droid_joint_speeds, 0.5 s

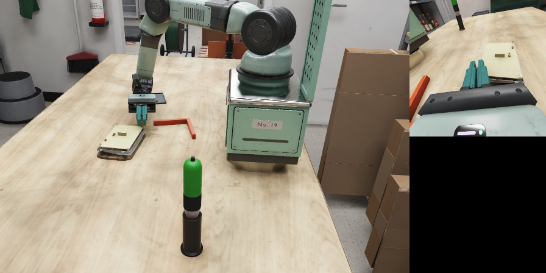R joints 31 80 -3 82 46 91 10, 381 -87 58, -20 95 -23, 98 21 2, 6. Camera 110 936 563, 5 -88 -47, -100 -7 3

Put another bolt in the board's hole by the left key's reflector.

[0.00, 0.01, 0.00, -0.02, 0.00, 0.00, 0.00, 1.00]
